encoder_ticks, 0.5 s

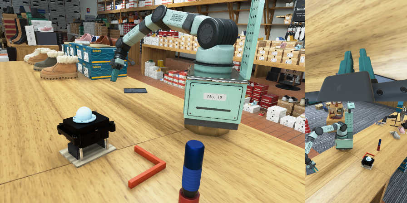R joints 49 75 28 55 -1 63 -73, 540 -316 95, 13 45 -88, 60 -75 -29, 15. Camera 81 870 389, 17 -93 -32, -98 -19 4
2605,2897,2363,2679,2039,2764,1213,15

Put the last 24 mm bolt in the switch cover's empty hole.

2699,2968,2386,2568,1983,2777,943,12
